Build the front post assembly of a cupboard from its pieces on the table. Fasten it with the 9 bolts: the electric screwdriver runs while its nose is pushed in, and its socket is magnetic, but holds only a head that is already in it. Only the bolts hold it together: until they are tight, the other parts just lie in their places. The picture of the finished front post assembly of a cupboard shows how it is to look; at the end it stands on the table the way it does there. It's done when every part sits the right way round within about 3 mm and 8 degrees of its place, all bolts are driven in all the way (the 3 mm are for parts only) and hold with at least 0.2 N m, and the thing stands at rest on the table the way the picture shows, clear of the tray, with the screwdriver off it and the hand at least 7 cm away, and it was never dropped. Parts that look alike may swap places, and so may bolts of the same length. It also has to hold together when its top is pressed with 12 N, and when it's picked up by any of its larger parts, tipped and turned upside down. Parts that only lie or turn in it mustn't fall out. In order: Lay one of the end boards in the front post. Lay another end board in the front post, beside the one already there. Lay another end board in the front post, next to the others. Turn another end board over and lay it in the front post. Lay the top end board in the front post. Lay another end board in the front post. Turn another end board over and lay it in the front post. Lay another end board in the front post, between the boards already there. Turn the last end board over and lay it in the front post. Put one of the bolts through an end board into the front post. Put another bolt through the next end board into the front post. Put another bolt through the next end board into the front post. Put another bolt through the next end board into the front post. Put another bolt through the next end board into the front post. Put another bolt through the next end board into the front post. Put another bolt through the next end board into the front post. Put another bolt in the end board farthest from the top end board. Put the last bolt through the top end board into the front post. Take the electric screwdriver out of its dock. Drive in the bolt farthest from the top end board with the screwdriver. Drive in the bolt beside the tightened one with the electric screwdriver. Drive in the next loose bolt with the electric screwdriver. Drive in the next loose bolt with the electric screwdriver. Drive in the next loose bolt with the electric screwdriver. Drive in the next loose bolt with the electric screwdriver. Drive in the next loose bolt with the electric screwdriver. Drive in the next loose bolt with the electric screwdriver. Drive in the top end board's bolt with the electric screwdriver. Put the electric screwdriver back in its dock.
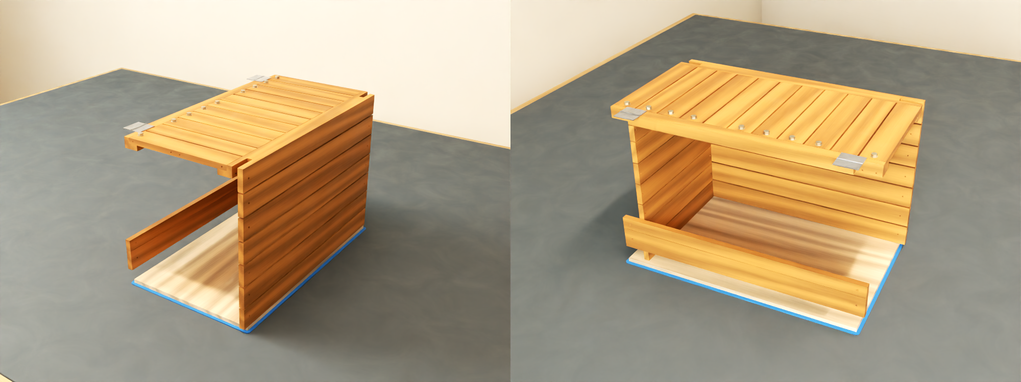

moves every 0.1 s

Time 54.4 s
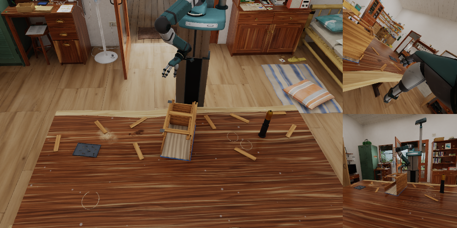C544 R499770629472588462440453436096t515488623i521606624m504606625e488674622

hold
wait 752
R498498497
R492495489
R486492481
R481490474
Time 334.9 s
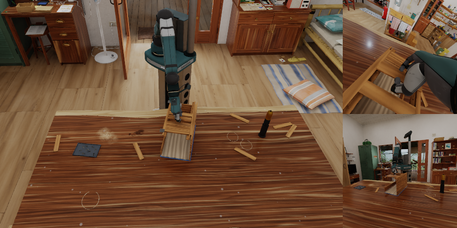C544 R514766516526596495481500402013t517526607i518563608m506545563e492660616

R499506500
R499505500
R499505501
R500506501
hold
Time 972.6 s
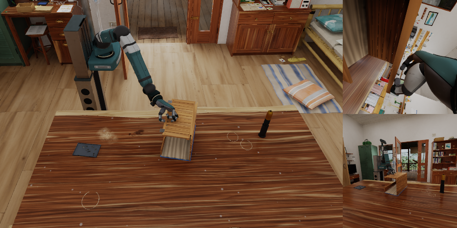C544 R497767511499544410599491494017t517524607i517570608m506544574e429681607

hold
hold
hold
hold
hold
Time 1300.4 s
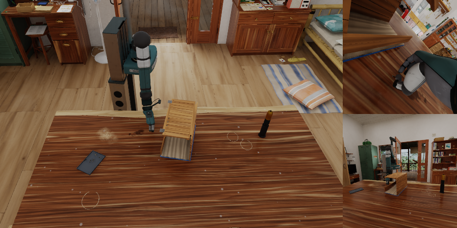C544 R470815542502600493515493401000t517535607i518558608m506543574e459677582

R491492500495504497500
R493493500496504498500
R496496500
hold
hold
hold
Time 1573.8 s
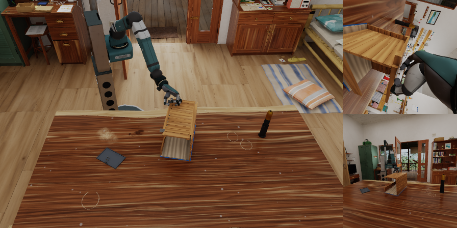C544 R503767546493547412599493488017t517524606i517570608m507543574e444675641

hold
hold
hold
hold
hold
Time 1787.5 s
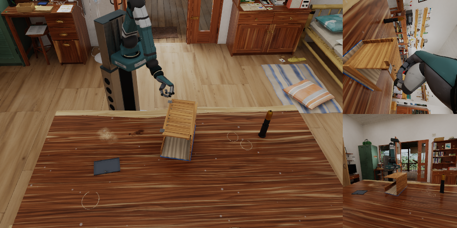C544 R495762559491571430593480468000t517539606i519552608m507544572e450647634

R515502503487489508500
R515502504487490508500
R514502503488491507500
R513502502489492506500
R511502502490493505500
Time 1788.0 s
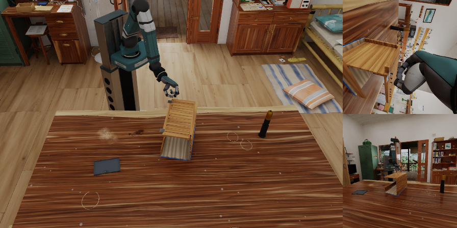C544 R502762559495553415599489488000t517539606i519552608m507544572e456651630

R508503502493495504500
R506505502495496503500
R504507501497497502500
R503509500498499501500
R502510500
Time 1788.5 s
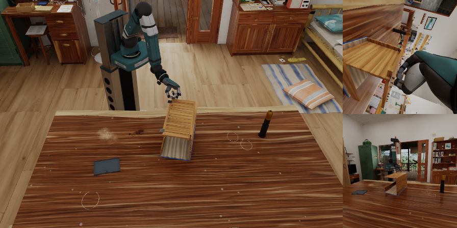C544 R505766559498547412600493494000t517539606i519552608m507544572e461654627

R501509500
R500505501500500500500
hold
hold
hold
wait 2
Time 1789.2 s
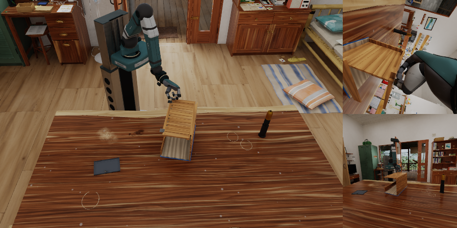C544 R505767560498547412600493494000t517539606i519552608m507544572e462656625

hold
hold
hold
hold
hold
hold
hold
hold
hold
hold
hold
hold
hold
hold
hold
hold
hold
hold
hold
hold
hold
hold
hold
hold
hold
R500501500
R501501500
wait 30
R500499501
hold
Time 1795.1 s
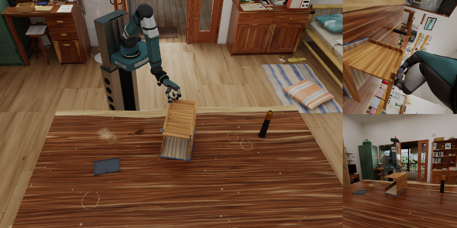C544 R505767560498547412600493494000t517539606i519552608m507544572e462656625

R500500501500500500500
R500500500
hold
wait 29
R500500499
hold
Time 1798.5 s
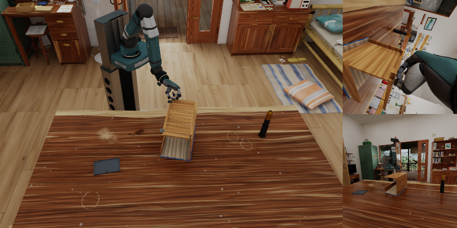C544 R505767560498547412600493494000t517539606i519552608m507544572e462656625

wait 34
R500500501
hold
hold
hold
hold
hold
hold
hold
hold
hold
hold
hold
hold
hold
hold
hold
hold
hold
hold
hold
hold
hold
hold
hold
hold
hold
hold
hold
hold
hold
hold
hold
R500499500
hold
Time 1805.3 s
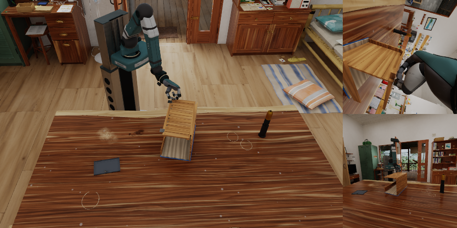C544 R505767560498547412600493494000t517539606i519552608m507544572e462656625

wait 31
R500500499
hold
hold
hold
hold
hold
hold
hold
hold
hold
hold
hold
hold
hold
hold
hold
hold
hold
hold
hold
hold
hold
hold
hold
hold
hold
hold
hold
hold
hold
hold
R499500500
hold
hold
hold
hold
hold
hold
hold
hold
hold
hold
hold
hold
hold
hold
hold
hold
hold
hold
hold
hold
hold
hold
hold
hold
hold
hold
hold
hold
hold
hold
R501500500
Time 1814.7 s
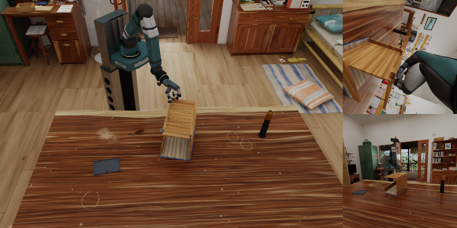C544 R505767560498547412600493494000t517539606i519552608m507544572e462656625

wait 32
R499500500
hold
hold
hold
hold
hold
hold
hold
hold
hold
hold
hold
hold
hold
hold
hold
hold
hold
hold
hold
hold
hold
hold
hold
hold
hold
hold
hold
hold
hold
R500501500
hold
hold
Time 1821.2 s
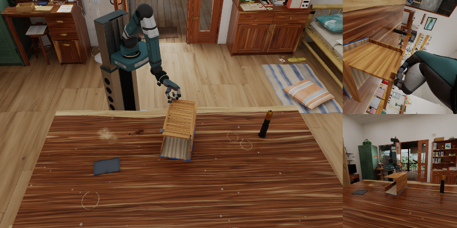C544 R505767560498547412600493494000t517539606i519552608m507544572e462656625

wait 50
Rt500499500i500501500
Rt500497500i500503500
Rt500495500i499506500
Rt500488499i498516500m500500501
Rt499488501
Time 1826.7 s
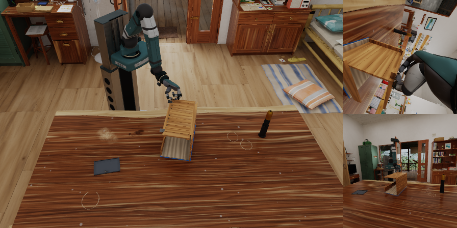C544 R505767560498547412600493494008t517531605i518564608m507544573e462656625

Rm500500502
Rt500496501
hold
hold
hold
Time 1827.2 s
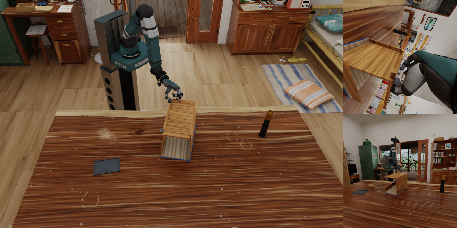C544 R505767560498547412600493494017t517525607i517569608m507544574e462656625

hold
hold
hold
hold
hold
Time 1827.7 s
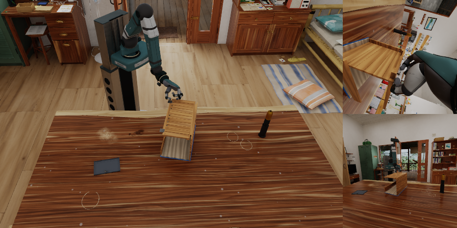C544 R505767560498547412600493494017t517525607i517569608m507544574e462656625

hold
hold
hold
hold
hold
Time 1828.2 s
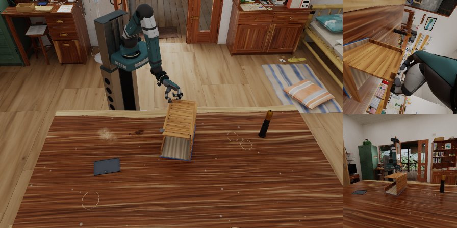C544 R505767560498547412600493494017t517525607i517569608m507544574e462656625

hold
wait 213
R500496500
R500489499
R498485497501501500500
R495485493502503499500
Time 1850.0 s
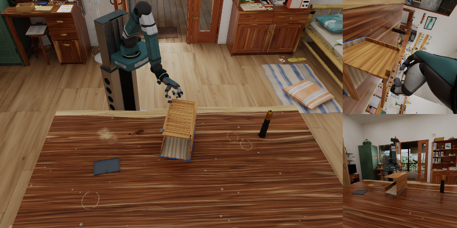C544 R504763559497548412599493493017t517525607i517569608m507544574e460654628

R492488487504505497500t500501500i500499500
R488493481506508495500
R484497475507510493500t500502499i500498499
R481497470508512492500t500506498i501494498m500500498
R477498468509513492500t501511496i502490496m500500497
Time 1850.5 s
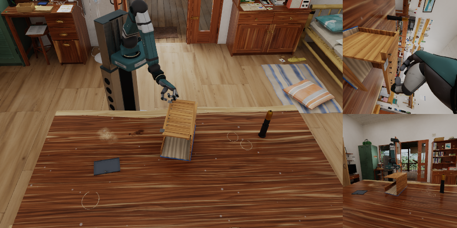C544 R496760547489559420595483474010t517529605i518565606m507544573e454652627

R475498467508514491500t501515494i502486494m500500497
R473499468508514491500t501510497i501491497m500500497
R473499469508514491500t500493503i499507504m500500502
R472499470507513491500t499490505i498509506m500500502
R470498471507514490500
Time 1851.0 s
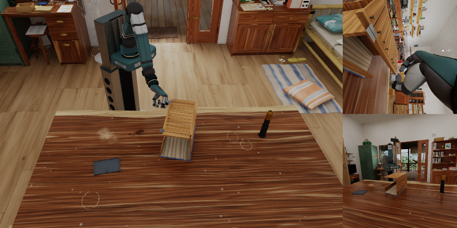C544 R482760531482572433582473449007t518531605i518563608m507544573e448653622

R469498471507514490500t500498502i500501501m500500502
R468498471506514490500
R467499472505514490500t500501499i500498499
R465499473505514490500t500505498i500494498m500500498
R464499474505514490500t501509496i502491496m500500497
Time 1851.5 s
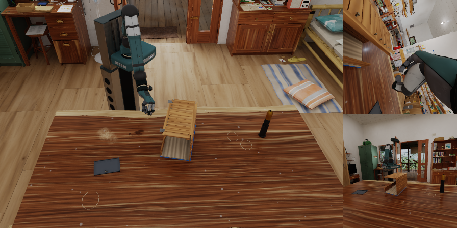C544 R464760517482583447559466427003t518533605i518560607m507543573e442655617

R464500475505514490500t501513494i502488494m500500497
R463502476505514490500t501510496i502491496m500500497
R462501477505514490500i501496499m500500497
R461500477504514490500t500501501i500499502m500500497
R460500478503514490500t499494503i498506504m499500505
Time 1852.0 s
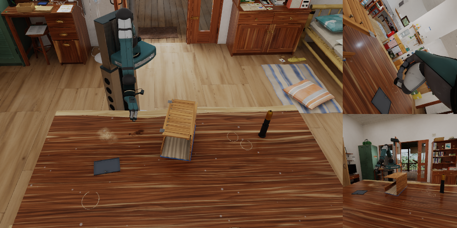C544 R445761506486590458531464412000t518541604i520553605m507543568e435658612

R459499480503514490500t499495503i499505503
R458497483503514490500i499504502
R457496485502515489500t500500501i500500501
R457497485502515489500
R456501485502514490500t500502499i500498499
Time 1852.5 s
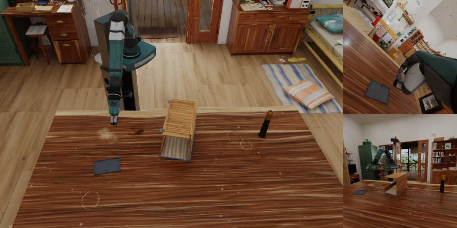C544 R423760497495594465499465406000t518537606i519557608m506543574e427661608

R454503488502514490500t501506497i501495497m500500498
R452506490501515490500t501510495i502491495m500500497
R451510490501515490500t502515491i503486491m500500497
R452514490501515490500t502513492m500500497
R454516492500515490500t502517489i502486491m501500497
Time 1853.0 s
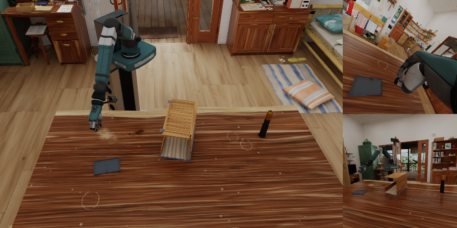C544 R399765492504594468467471410000t518542604i519553605m506543570e417668603

R456521496500514490500t503517488i503485490m500500497
R457527498500513491500t503518488i503484490m500500497
R457532498500513492500i503484489m500500497
R456533498499513492500t503518487i503483489m500500497
R456532498499513492500t503519486m500500497
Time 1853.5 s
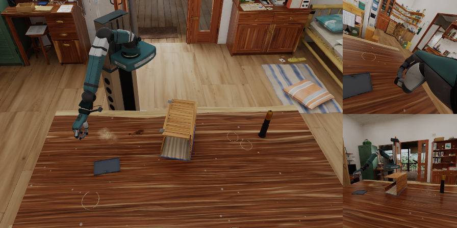C544 R377781491512593465442478422000t518543605i520552606m506544565e406680597

R456530499499513492500m500501498
R457530500499513492500i503483488m500501498
R459530502498512492500i504483487m500501499
R459531504498512492500m500501499
R458532505498513492500
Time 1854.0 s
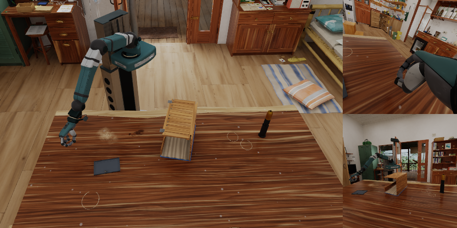C544 R355797491517590459422487438000t518543605i519552607m506545563e395696593

R459530506498512493500
R461528506498511494500
R468523506499509495500
R477517504499507496500
R485510502499504498500
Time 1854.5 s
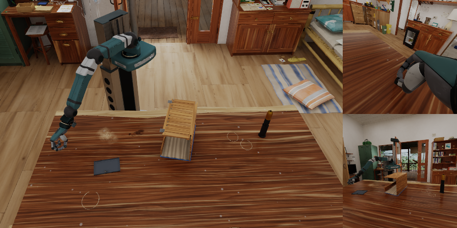C544 R339810494519587454412495453000t518543605i519552607m506545563e387711594

hold
hold
hold
hold
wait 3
R501500500 B504500502
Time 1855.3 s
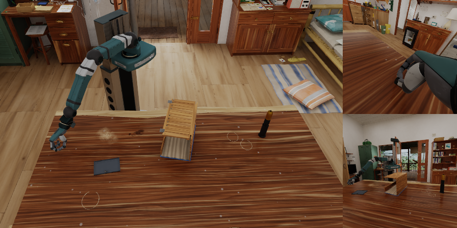C544 R338810494519587454412494453000t518543605i519552607m506545563e387713594

R505500499 B516500509
R513500495500498500500 B531501520
R526500488500496500500 B544502535
R533500486500495500500 B553503542
R526500491500496500500 B559504543
